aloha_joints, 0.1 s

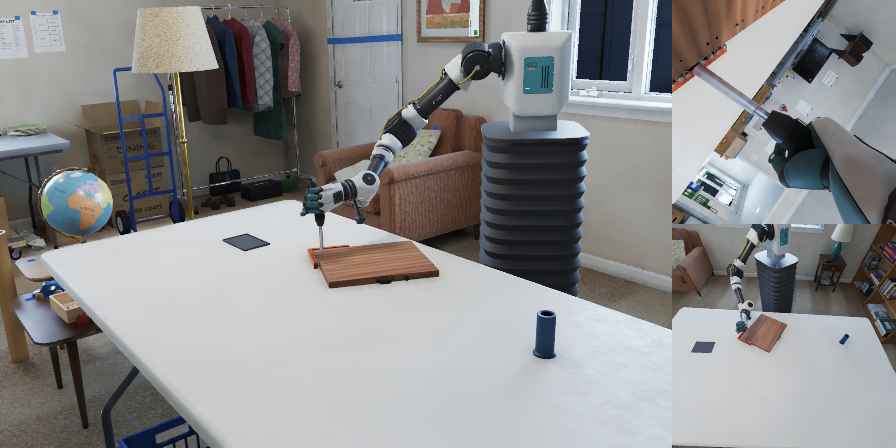R joints -15 48 67 -67 -39 44, 356 -706 172, 3 -100 -8, 100 3 -5, 0, tips 35 64 102, 20 38 68, 6 37 67, -10 34 63, -23 33 58. Torso joints 420. Base. Camera 2206 -254 692, -94 -17 -29, -17 98 -4
[-0.270, 0.841, 1.173, -1.173, -0.676, 0.762, 0.00, 0.035, 0.064, 0.102, 0.020, 0.038, 0.068, 0.006, 0.037, 0.067, -0.010, 0.034, 0.063, -0.023, 0.033, 0.058, 0.420, 0.000, 0.000, 0.000]

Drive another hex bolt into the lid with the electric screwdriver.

[-0.304, 0.883, 1.152, -1.174, -0.664, 0.828, 0.00, 0.035, 0.065, 0.102, 0.021, 0.047, 0.058, 0.006, 0.046, 0.057, -0.010, 0.042, 0.051, -0.023, 0.042, 0.050, 0.420, 0.000, 0.000, 0.000]
